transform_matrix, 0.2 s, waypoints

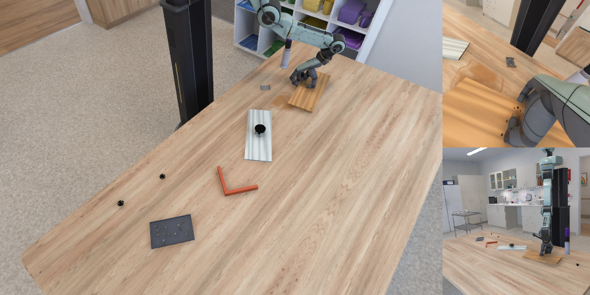R 479 187 19, 20 -18 -96, -98 -11 -18, 23, tips 23 27 128, 22 85 131, 8 54 76, -13 51 68. Base. Camera 870 -972 945, -39 49 -78, 78 63 0
matrix: 0.073 -0.978 0.198 0.479 -0.977 -0.109 -0.181 0.187 0.199 -0.180 -0.963 0.019; gripper: 0.023; thumb: 0.023 0.027 0.128; index: 0.022 0.085 0.131; middle: 0.008 0.054 0.076; ring: -0.013 0.051 0.068
base: 0.000 0.000 0.000

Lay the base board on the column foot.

matrix: 0.071 -0.977 0.201 0.478 -0.977 -0.109 -0.184 0.188 0.202 -0.183 -0.962 0.031; gripper: 0.008; thumb: 0.024 0.039 0.125; index: 0.025 0.072 0.125; middle: 0.008 0.053 0.076
